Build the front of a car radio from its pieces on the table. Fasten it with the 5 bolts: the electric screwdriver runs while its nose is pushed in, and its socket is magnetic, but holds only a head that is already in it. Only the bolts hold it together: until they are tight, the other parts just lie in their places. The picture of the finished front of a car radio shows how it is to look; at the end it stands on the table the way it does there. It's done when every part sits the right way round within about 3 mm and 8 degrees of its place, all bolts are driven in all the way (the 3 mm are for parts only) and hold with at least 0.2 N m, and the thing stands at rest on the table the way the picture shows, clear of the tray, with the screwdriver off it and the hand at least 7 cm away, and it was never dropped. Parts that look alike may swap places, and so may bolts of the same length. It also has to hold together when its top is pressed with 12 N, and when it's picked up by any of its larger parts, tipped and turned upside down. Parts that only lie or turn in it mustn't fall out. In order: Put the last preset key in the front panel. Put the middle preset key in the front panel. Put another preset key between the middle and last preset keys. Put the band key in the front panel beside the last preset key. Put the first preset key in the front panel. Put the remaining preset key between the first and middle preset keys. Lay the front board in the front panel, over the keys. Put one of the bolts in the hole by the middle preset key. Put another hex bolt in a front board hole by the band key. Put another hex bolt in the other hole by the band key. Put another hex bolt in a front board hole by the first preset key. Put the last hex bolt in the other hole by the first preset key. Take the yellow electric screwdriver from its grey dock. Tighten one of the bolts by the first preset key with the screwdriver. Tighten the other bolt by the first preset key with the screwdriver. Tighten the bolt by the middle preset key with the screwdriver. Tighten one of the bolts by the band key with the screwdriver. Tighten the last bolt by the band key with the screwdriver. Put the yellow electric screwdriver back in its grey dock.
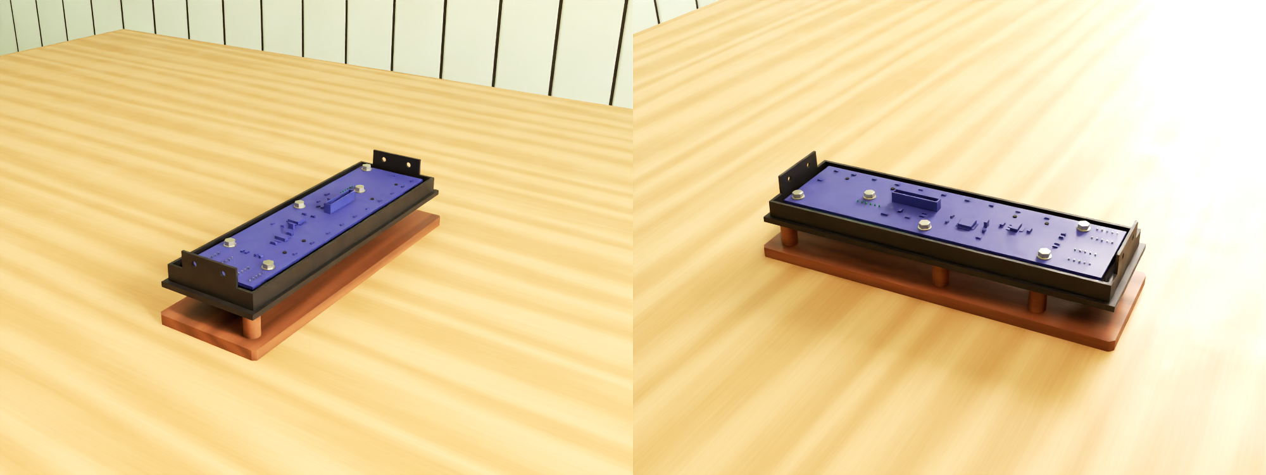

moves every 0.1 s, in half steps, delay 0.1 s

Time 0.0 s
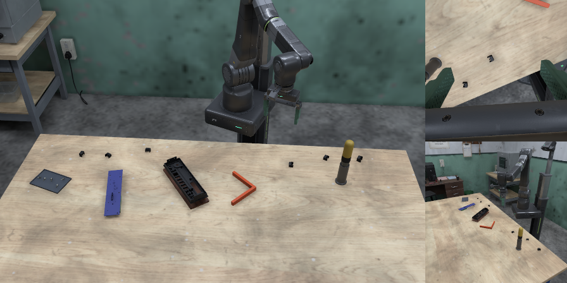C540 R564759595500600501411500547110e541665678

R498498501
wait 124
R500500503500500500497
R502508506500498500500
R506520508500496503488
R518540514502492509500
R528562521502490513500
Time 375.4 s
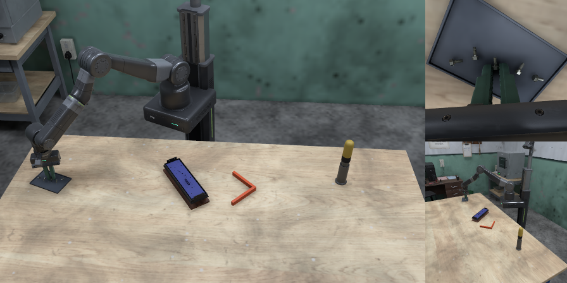C540 R325839601501600495402500480009e386721641

R501482502
R501476502
R503482500
hold
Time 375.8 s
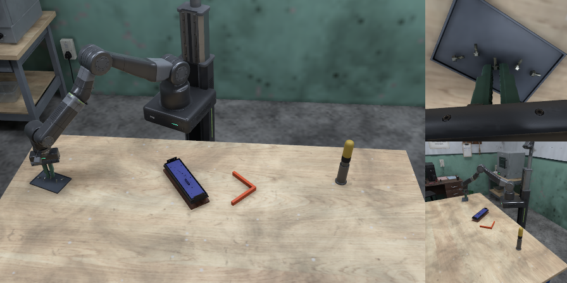C540 R325836601501600495402500480009e387719642

hold
R501498502
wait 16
R503496500
R503486500
R506472501502498499500
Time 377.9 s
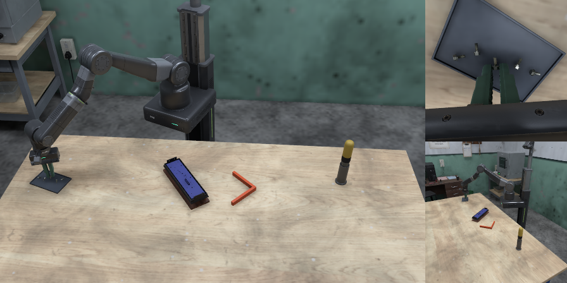C540 R325835601501600495402500480009e387718642

R520460500504496499500
R542454499510494500500
R571456495517488500500
R591464492522484499500
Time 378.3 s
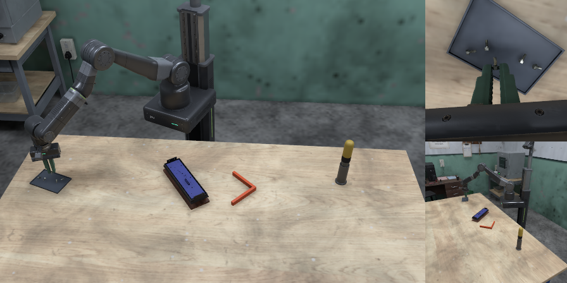C540 R330828601501600498402501478009e391713643

R600470493524482502500
R601470495524482502500
R602468494525480504500
R601470492525478506500
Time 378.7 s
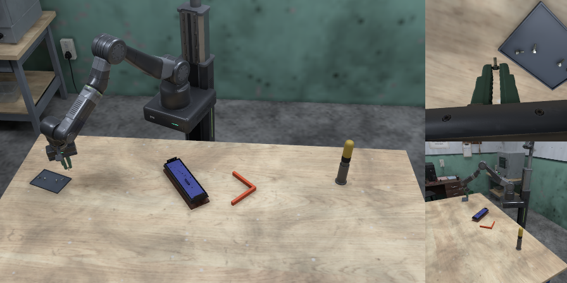C540 R350821599499599515406505466009e405705639

R598472491525478506500
R597474493523478508500
R598478494523476510500
R600480493524474512500
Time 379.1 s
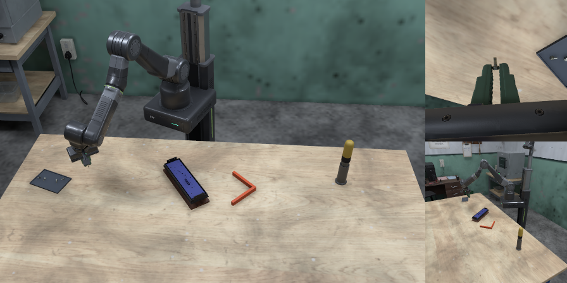C540 R372815597490594532413507452009e420700634

R598486491522474513500
R598490491522474513500
R595490494521474514500
R592490496518474517500
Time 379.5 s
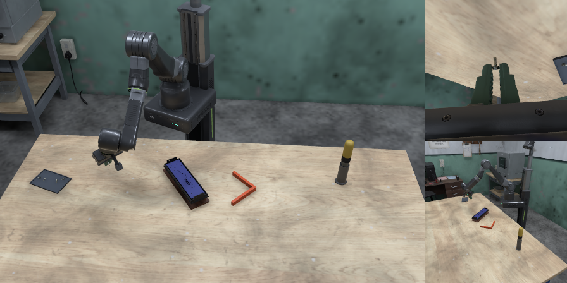C540 R393812595473585544423509436009e438698630

R589492496516474518500
R585494494516472518500
R584498495516472518500
R584498495513472518500
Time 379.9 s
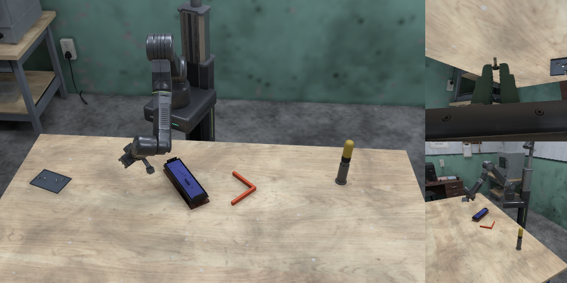C540 R413810594452574547437508423009e455699627

R582498496512472519500
R582498496510472520500
R582500496508472521500
R582502496507472522500
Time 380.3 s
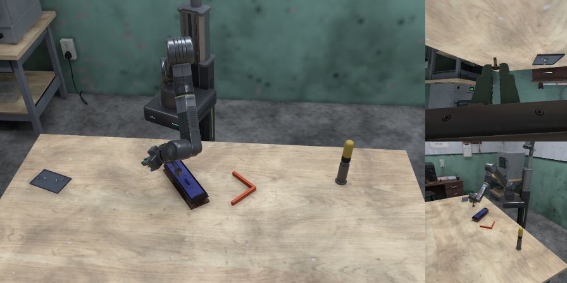C540 R431810592432561541454508412009e472703626

R582504496504472522500
R584506495504472522500
R585506497502472523500
R585506497500472523500
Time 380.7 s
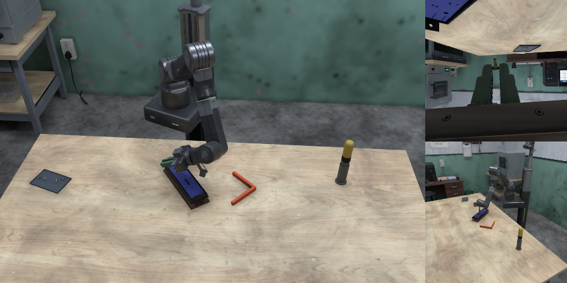C540 R450811591416547527472505404009e490709627

R582508496497472520500
R578512497496474518500
R560520497496480515500
R542526499497486510500
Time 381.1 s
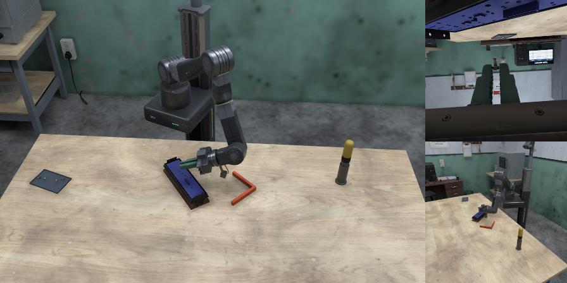C540 R468813590406532507493501400009e506717631

R520532500498492504500
R508534501
R501526502500500500500
R498516501
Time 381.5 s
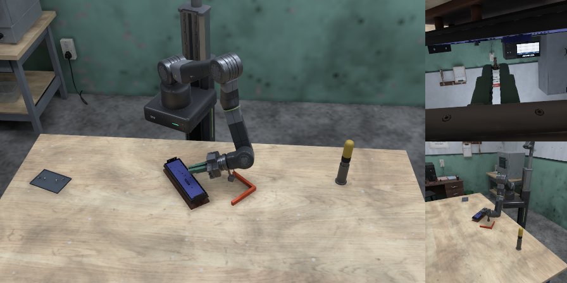C540 R474820589404528500499499400009e513724631

R498506501
hold
hold
hold
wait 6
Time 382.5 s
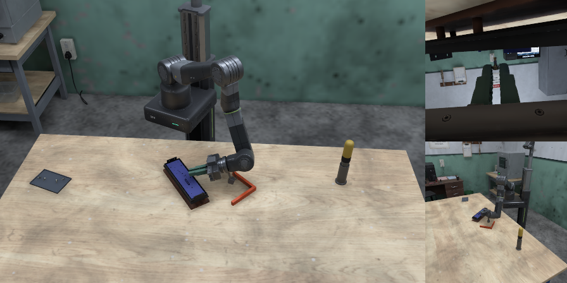C540 R474822589404528501499500400009e513726630

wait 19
R498500501
R497504502502500499500
R497506502502500496500
R500506503
R500506503
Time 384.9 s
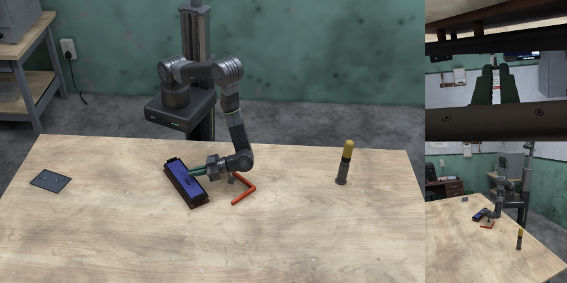C540 R474823589404529501499501400009e513726630

R498506501
R498506501
R498508501
R498508501
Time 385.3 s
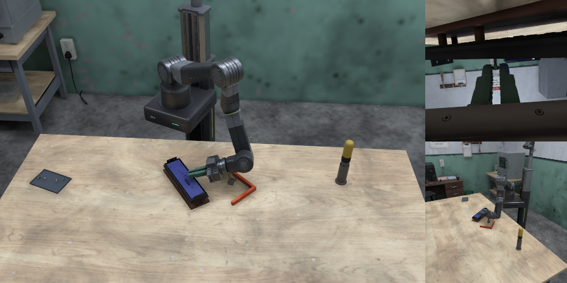C540 R474825589404529501499501400009e513727629

R498506501
R498504501
hold
hold
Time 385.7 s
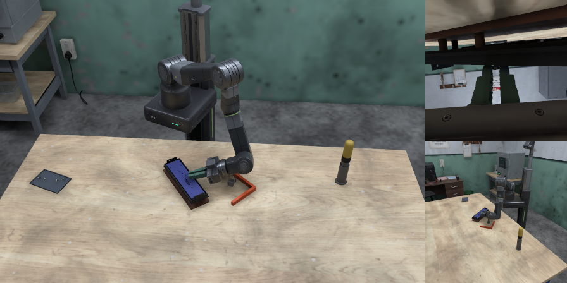C540 R474826589404529501499501400009e514729629

hold
hold
R498500501500500500515
R498500501500500500505
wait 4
R500498503
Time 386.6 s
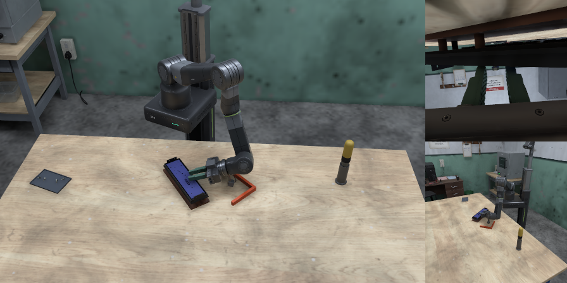C540 R474826589404529501499501400024e514729629

hold
hold
hold
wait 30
R498490501
